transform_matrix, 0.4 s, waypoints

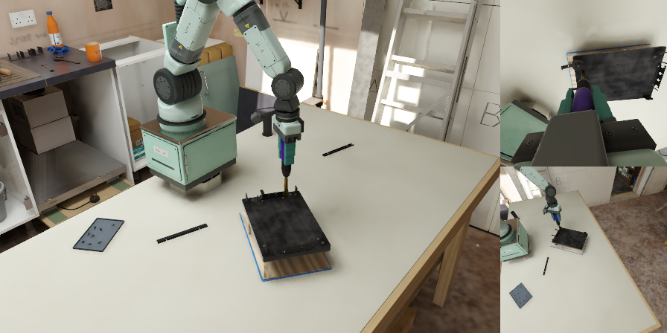R 391 26 220, -1 -1 -100, 85 -52 0, 34. Camera 1074 -875 838, -59 64 -50, 75 66 -3
matrix: 0.520 0.854 -0.007 0.391 0.854 -0.520 -0.007 0.026 -0.009 -0.002 -1.000 0.220; gripper: 0.034

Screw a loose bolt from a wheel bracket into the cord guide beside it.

matrix: 0.521 0.853 -0.004 0.391 0.853 -0.521 -0.007 0.026 -0.008 0.000 -1.000 0.221; gripper: 0.025
